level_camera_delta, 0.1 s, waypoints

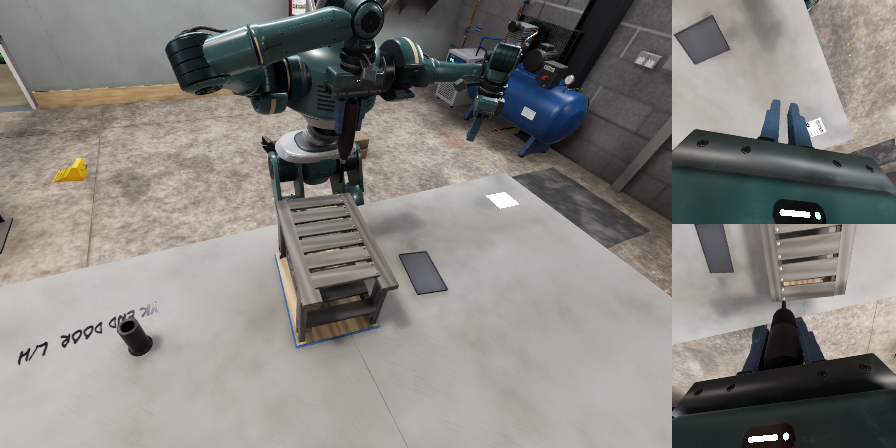R 61 330 670, 0 100 0, -91 0 -42, 37. L 439 414 854, 0 100 0, 32 1 95, 12. Base. Camera 735, 7 69 72, 99 -10 0

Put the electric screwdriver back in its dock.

R500500500500500500464 L500500500500500500500 B500467500
